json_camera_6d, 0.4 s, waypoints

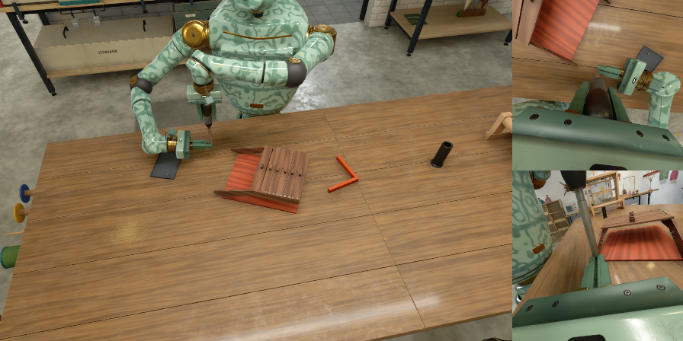R -183 -99 1377, 99 1 12, 7 76 -64, 3. L -172 -195 1264, -1 64 77, -100 6 -5, 34. Base. Camera 1068, 0 -64 -77
{"right": {"position": [-0.183, -0.099, 1.377], "rotation": [0.096, -0.646, -0.758, 0.068, 0.764, -0.642], "gripper": 0.003}, "left": {"position": [-0.172, -0.195, 1.264], "rotation": [0.080, 0.767, -0.636, -0.997, 0.058, -0.055], "gripper": 0.034}, "base": [0.000, 0.000, 0.000]}

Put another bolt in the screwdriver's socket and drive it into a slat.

{"right": {"position": [-0.182, -0.101, 1.376], "rotation": [0.089, -0.647, -0.757, 0.071, 0.763, -0.643], "gripper": 0.005}, "left": {"position": [-0.172, -0.197, 1.261], "rotation": [0.078, 0.766, -0.638, -0.997, 0.055, -0.055], "gripper": 0.000}, "base": [0.000, 0.000, 0.000]}
